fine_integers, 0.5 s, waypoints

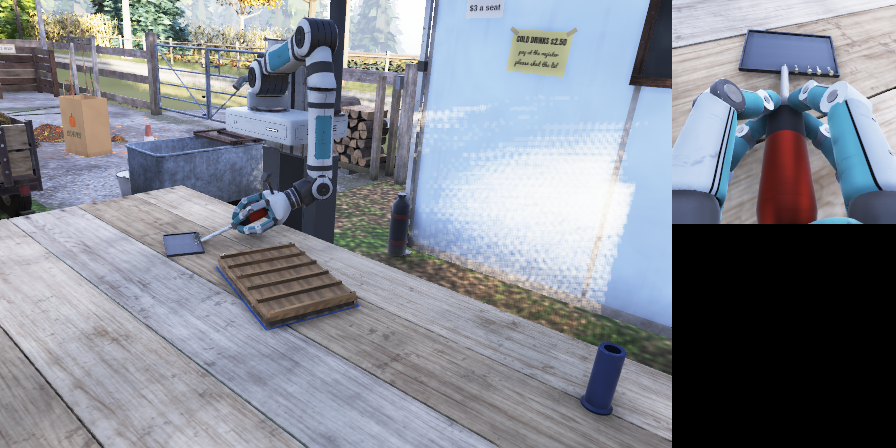R 395 255 813, 82 -43 -38, -56 -44 -70, 20, tips 0 -19 145, 18 -6 145, 11 14 145, -10 14 145, -17 -6 146. Base. Camera 1209 1268 1293, -73 -59 -34, -65 76 5
39511,25521,81285,-19136,15269,-16141,1971,0,-1866,14536,1797,-590,14539,1079,1420,14532,-1001,1382,14520,-1662,-566,14567,0,0,0

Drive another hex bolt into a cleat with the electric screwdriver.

39192,25601,81733,-19223,15311,-16021,528,100,33,13335,-1012,613,12339,-236,-573,13035,693,-1015,12419,1033,32,12671,9,10,-2
